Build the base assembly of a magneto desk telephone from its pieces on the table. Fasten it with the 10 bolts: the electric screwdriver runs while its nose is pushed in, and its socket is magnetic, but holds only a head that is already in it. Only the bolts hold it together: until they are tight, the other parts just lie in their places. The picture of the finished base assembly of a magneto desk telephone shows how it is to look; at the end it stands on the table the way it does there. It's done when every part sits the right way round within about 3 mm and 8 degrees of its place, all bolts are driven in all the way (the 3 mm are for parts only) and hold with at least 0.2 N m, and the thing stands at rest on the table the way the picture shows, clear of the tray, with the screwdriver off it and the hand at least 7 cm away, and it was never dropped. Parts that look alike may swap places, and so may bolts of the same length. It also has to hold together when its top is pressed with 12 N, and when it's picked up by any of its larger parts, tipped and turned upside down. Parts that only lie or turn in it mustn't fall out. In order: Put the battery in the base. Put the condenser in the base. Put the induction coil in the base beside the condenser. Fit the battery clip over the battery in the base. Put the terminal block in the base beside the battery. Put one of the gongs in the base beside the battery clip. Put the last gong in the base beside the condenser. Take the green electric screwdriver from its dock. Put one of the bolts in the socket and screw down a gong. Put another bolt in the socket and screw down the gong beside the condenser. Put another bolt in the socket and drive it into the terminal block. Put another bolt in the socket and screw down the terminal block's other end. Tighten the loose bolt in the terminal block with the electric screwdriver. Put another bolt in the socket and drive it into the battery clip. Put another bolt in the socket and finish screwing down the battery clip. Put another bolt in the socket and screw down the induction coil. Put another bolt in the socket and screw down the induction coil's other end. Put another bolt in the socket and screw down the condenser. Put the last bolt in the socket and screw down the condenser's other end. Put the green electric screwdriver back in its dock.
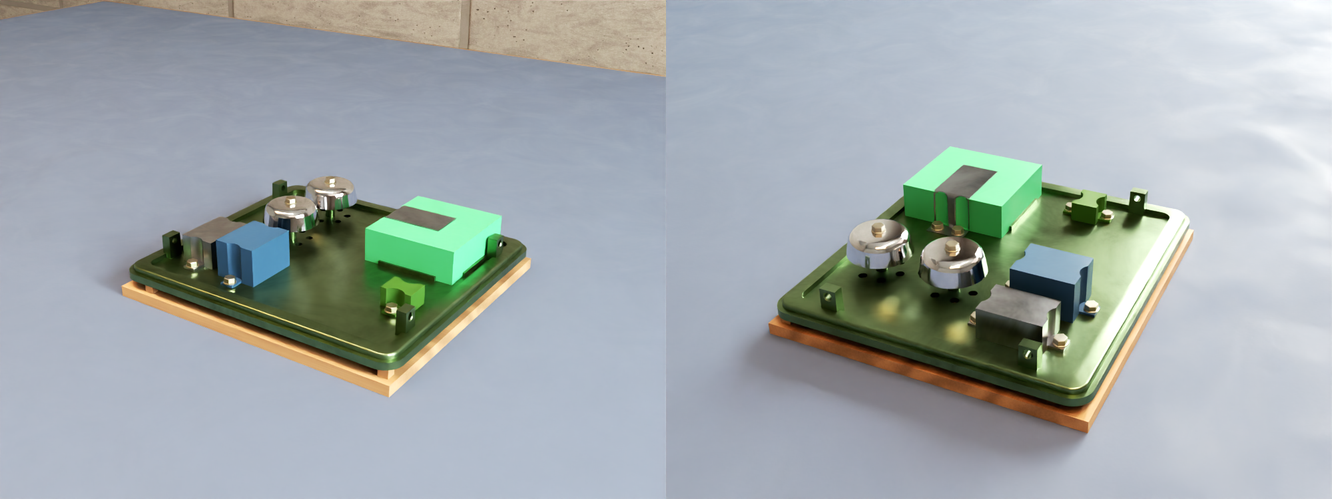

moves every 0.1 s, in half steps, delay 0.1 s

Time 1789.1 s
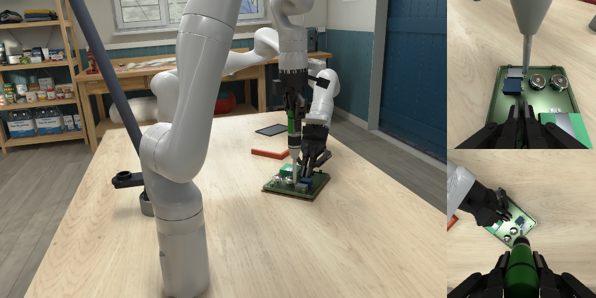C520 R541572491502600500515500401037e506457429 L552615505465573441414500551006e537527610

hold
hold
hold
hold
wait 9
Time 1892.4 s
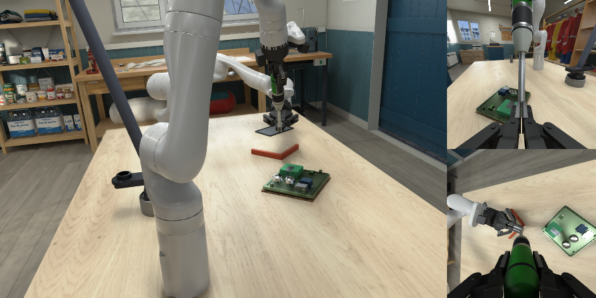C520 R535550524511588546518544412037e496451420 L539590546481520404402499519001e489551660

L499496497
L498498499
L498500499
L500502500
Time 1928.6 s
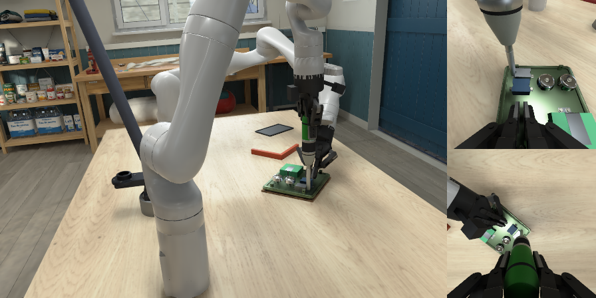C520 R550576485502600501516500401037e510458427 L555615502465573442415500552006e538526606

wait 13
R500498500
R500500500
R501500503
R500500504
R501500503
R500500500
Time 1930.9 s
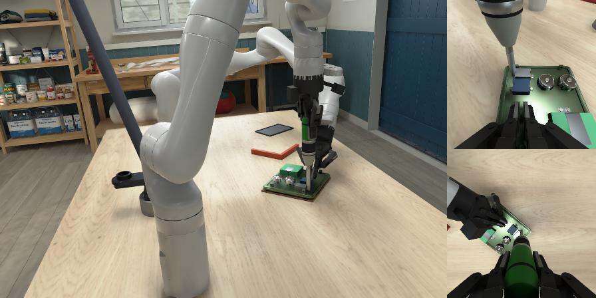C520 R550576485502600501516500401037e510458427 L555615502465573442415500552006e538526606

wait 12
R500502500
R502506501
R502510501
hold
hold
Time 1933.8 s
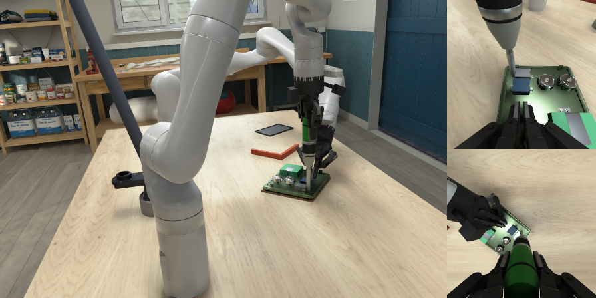C520 R550577485502600501515500401037e510458428 L555615502465573442414500552006e538526606

R498508499
hold
hold
R498508499
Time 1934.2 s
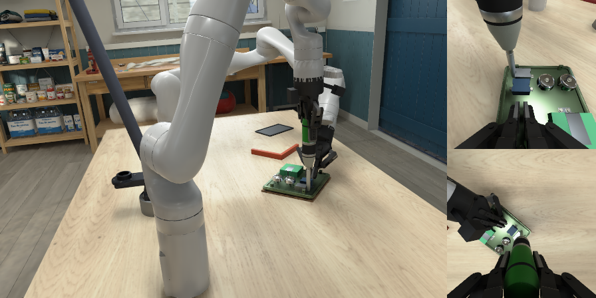C520 R550577485502600501516500401037e510458428 L555615502465573442414500552006e538526606

hold
hold
hold
hold
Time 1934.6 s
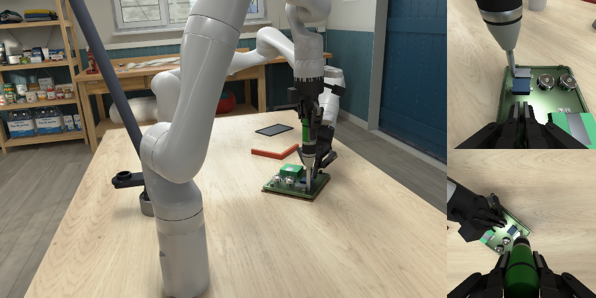C520 R550577485502600500516500401037e511458428 L555615502465573442414500552006e538526606

hold
R498508499
hold
hold
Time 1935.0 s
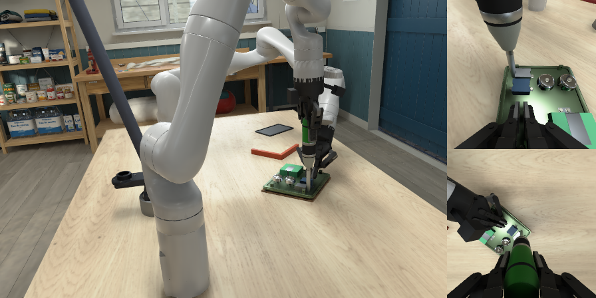C520 R550577485502600501516500401037e510458428 L555615502465573442414500552006e538526606

hold
hold
hold
hold
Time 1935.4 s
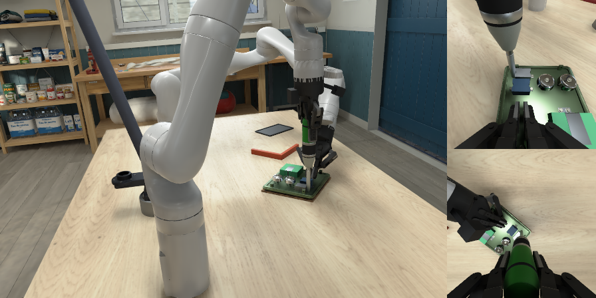C520 R550578485502600501516500401037e511458428 L555615502465573442414500552006e538526606

R498504499
R498500499
R498498499
R498498499
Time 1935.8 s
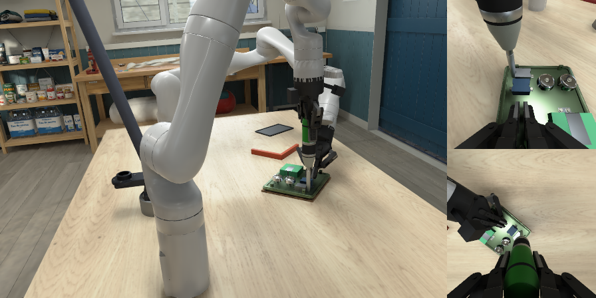C520 R550577485502600501516500401037e510458428 L555615502465573442414500552006e538526606

hold
hold
hold
hold
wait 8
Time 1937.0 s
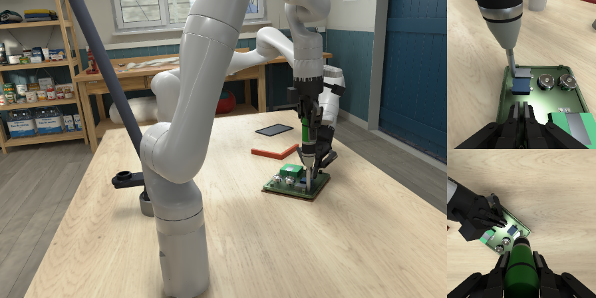C520 R550577485503600501516500401037e510458427 L555615502465573442415500552006e538526606

hold
hold
hold
hold
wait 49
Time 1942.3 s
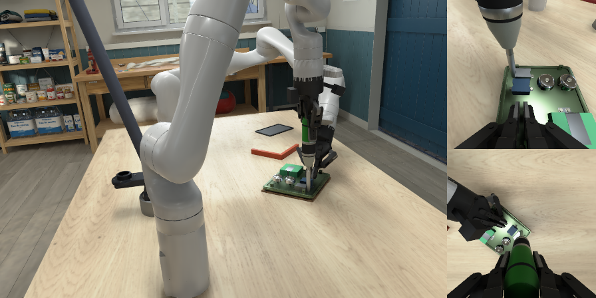C520 R550577485503600501516500401037e510458427 L555615502465573442415500552006e538526606

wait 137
R500498500
R500496500
R500490500
R500478500
R502462492 L499506502
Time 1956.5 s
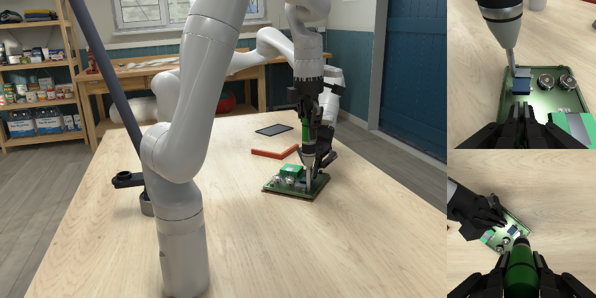C520 R550576485503600501516500401037e510458427 L555615502465573442415500552006e538526606

R505450478 L499504502
R509448457 L500498500
R513446437 L500486500
R512452418 L500470504503498499500
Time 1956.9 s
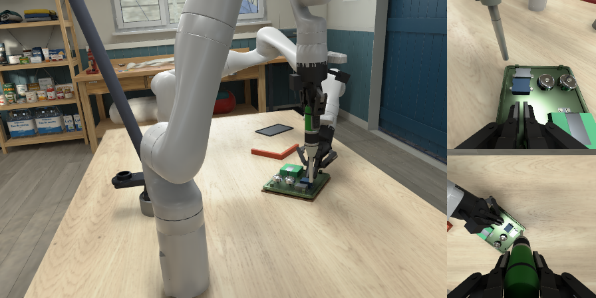C520 R551565477502600501516500401037e504454420 L555614502465573442414500552006e538526606

R514458406 L501454512507496499500
R513462400 L498446524513492500500
R511468399 L496444541519488499500
R508468400 L496448562525484500500
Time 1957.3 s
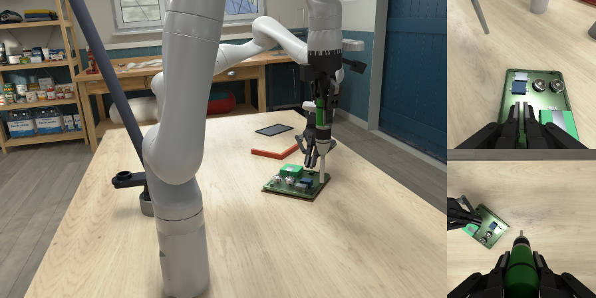C520 R554558459502600501516501401037e497451411 L555605506467577446412497548006e535517606

R507470399 L496452580530480500500
R506472396 L493460589530478498500
R502476394 L495466597531476496500
R501478392 L492474600531476496500e436422502
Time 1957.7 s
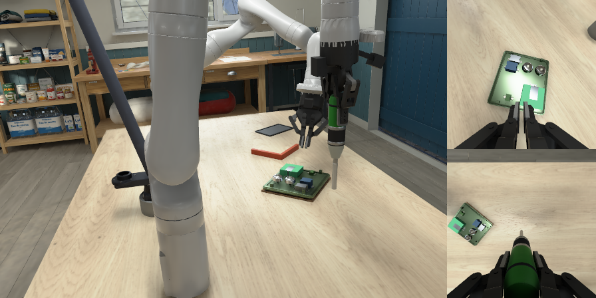C520 R555552434502600501516501401037e485448403 L554595526477589461405489530006e520492607

R500478394 L493478601531476494500
R499478397 L492484604531476494500
R494482397 L493484603529476493500
R493484394 L490486603529474493500
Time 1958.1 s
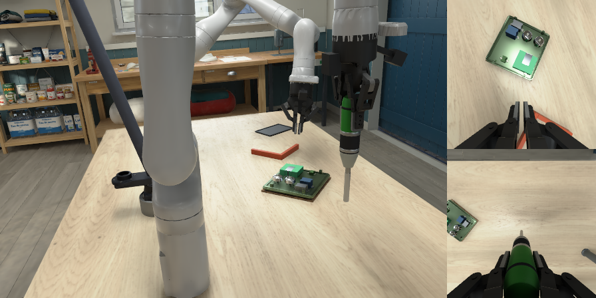C520 R554548412502600501516501401037e478447400 L552591547487597478401489510006e506477606

R489484394 L489488601528474490500
R486484395 L489490592526476489500
R484486394 L491494579524480490500
R483490393 L493496560518484492540
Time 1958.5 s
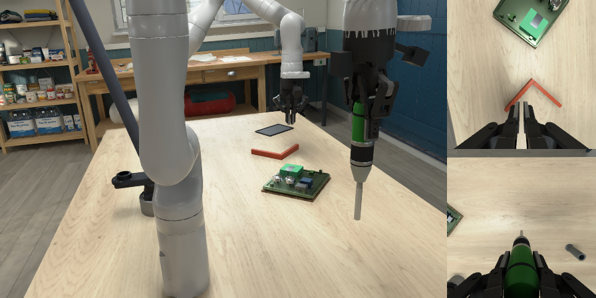C520 R552546392502600501516501401037e475447400 L550589565496600493400495492006e496468603

R482490395 L494496540512488495540
R478490397 L497498523506494497540
R475488398 L500500509503498499525
R471488398
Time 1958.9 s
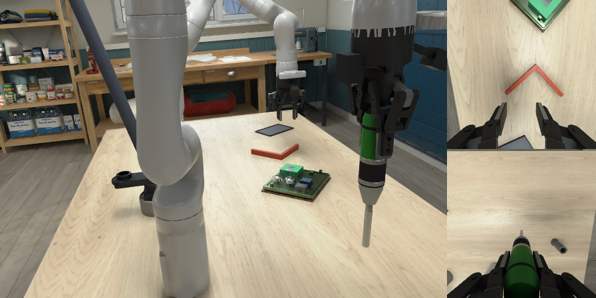C520 R547543367502600501516501401037e475447399 L550589573500600500401500485057e491464600

R468494399
R466498398
R466498398 L500500500
R463502400
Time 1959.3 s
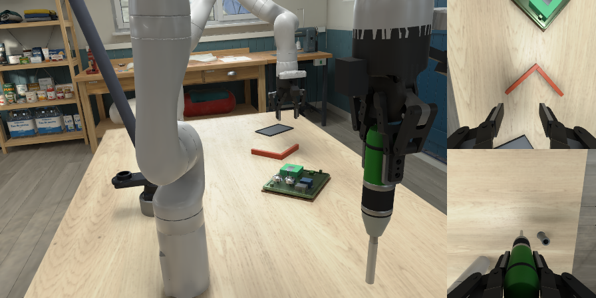C520 R540543348502600501516501401037e479447397 L550589573500600500401500485056e491464600

R463508400
R463514405
R468518419
R476522439
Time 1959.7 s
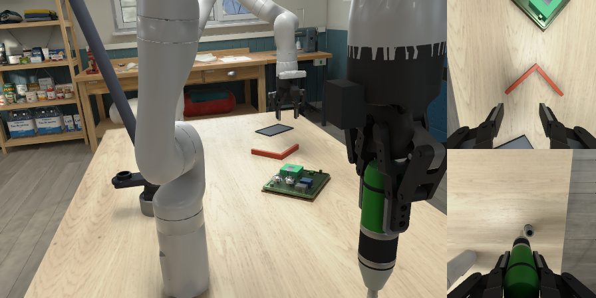C520 R532545328502600501516501401037e486448390 L550589573500600500401500485056e491464600

R484524462
R491520479
R498512492
R498506499
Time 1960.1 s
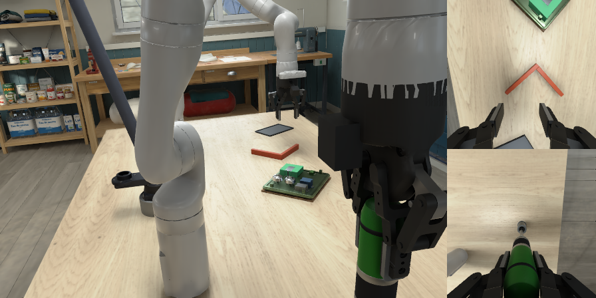C520 R529550320502600501516500401037e490450385 L550589573500600500401500485056e491464600

hold
R500498500
hold
hold
hold
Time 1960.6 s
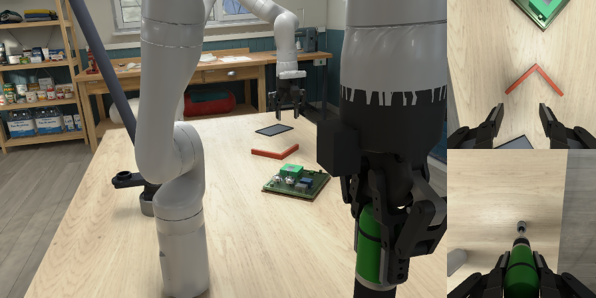C520 R529551320502600501516500401037e490450385 L550589573500600500401500485056e491464600

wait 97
R500498500
R500502500
R500506500
R500512500
R499516502
R499522502499500497500
